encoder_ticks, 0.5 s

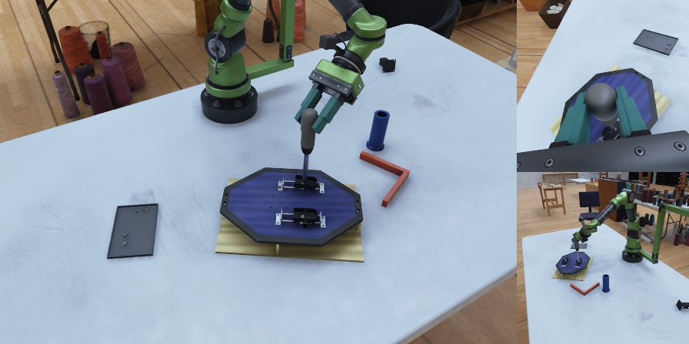R joints -31 21 -14 100 -78 86 -91, 439 -28 237, 23 -78 -59, -96 -28 0, 34. Camera 1015 -469 768, -64 36 -68, 49 87 -1
1691,2282,1890,3188,1164,3021,1018,34

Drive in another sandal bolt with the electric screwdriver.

1690,2285,1891,3185,1166,3022,1019,24
